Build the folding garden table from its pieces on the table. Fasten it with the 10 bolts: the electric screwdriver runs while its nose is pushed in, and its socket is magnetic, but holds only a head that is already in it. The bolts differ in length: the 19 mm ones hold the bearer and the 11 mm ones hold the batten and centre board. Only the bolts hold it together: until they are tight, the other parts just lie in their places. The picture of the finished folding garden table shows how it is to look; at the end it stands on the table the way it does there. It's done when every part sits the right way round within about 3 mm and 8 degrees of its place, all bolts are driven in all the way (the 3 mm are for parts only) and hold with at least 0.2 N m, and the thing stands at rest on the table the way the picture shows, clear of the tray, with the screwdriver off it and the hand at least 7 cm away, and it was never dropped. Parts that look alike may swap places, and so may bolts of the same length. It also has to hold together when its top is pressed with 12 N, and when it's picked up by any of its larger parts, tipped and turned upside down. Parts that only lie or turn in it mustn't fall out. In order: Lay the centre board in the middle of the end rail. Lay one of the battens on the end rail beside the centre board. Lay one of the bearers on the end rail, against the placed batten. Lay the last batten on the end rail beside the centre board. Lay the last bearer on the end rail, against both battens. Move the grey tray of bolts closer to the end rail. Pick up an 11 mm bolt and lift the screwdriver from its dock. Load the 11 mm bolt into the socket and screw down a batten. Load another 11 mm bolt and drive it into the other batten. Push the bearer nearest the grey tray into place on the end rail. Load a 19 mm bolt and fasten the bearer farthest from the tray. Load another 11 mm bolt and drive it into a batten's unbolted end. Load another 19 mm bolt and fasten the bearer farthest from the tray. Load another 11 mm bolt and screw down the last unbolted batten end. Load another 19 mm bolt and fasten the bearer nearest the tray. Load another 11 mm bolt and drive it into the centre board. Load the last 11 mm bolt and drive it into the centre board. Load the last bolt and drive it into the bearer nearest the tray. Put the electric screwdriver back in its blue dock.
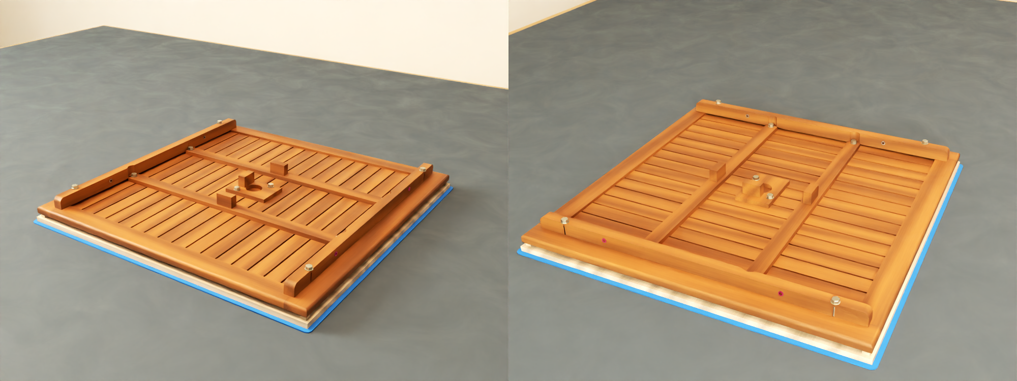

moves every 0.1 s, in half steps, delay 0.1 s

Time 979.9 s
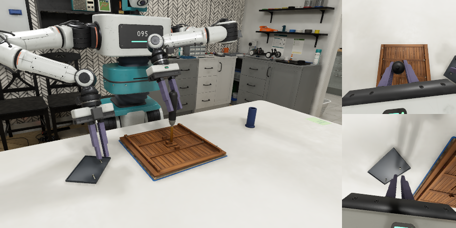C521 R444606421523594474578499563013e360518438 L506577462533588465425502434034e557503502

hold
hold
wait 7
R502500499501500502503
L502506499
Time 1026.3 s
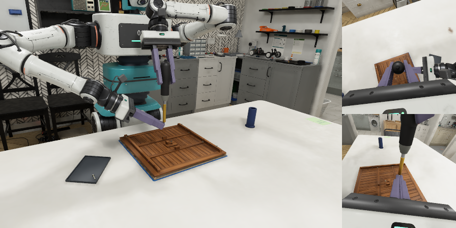C521 R495584446585549516519499402000e370518432 L499547444519588456406502465034e554489503

hold
hold
hold
hold
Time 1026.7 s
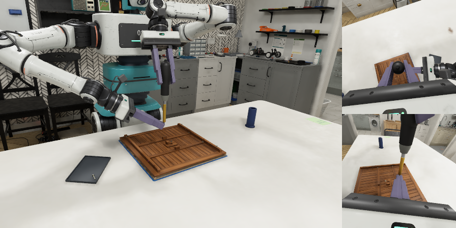C521 R495584446585550516519499402000e370518432 L499547444519588456406502465034e554489503

hold
hold
hold
R499500503
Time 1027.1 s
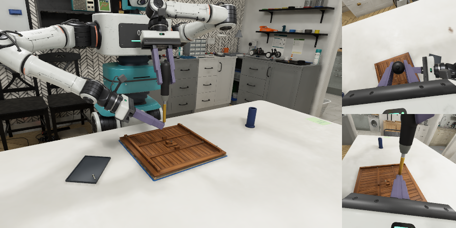C521 R495584446586549515518499402000e370518432 L499547444519588456406502465034e554489503

hold
hold
hold
hold
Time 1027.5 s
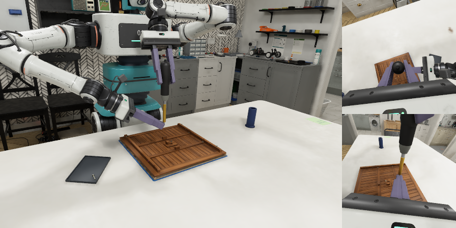C521 R495584447585550516519499402000e370518432 L499547444519588456406503465034e554489503

hold
hold
hold
hold
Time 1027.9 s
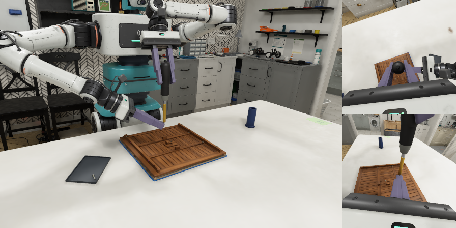C521 R495584447585550516519499402000e370518432 L499547444519588456406503465034e554489503

hold
hold
hold
R500502500
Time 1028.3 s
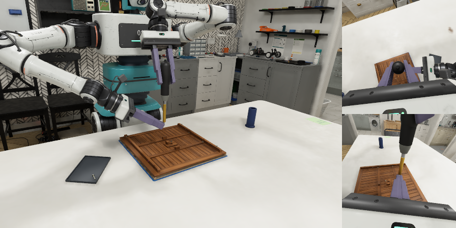C521 R495584447585550516519499402000e370518432 L499547444519588457406503465034e554489503

R501508502500498500500
R500514500500494500500
R497518499500492500500
R498518501500490500500
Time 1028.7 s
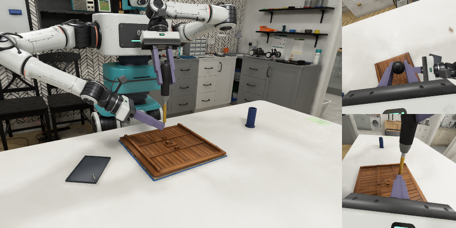C521 R495586447585550517521499402000e370521433 L499547444519588456406503465034e554489503

R498512501500490500500
R500506500500494500500
hold
hold
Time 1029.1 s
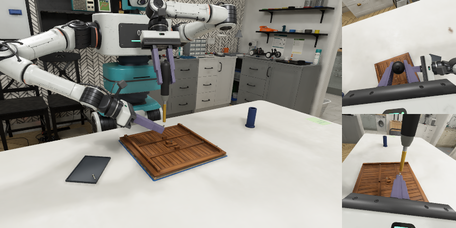C521 R495589447584550523527499404000e369526434 L499547444519588456406502465034e554489503

hold
hold
hold
hold
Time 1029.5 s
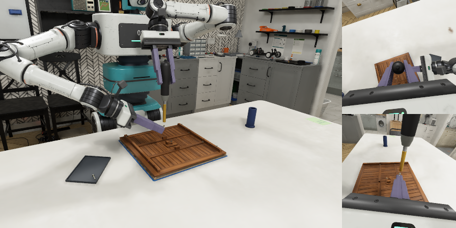C521 R495589447584550523527499404000e370526434 L499547444519588456406502465034e554489503

hold
hold
hold
hold
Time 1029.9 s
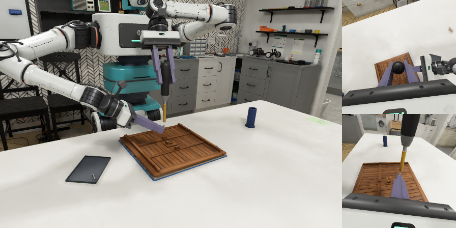C521 R495589447584550523527499404000e370526434 L499547444519588456406502465034e554489503

hold
hold
hold
hold
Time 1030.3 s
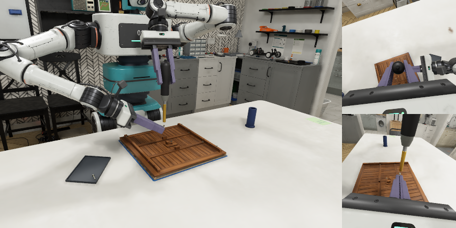C521 R495589447584550523527499404001e370526434 L499547444519588456406502465034e554489503

hold
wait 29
R500498500500502500500
R499494498498512501500e499480498
R499486498498522501500
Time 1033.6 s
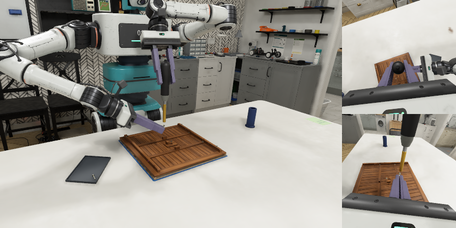C521 R495589446584550521525499403001e370526434 L499547444519588456406503465034e554489503

R500484500500518500500e512444485
R500484500502508499500e511464490
hold
R502496499
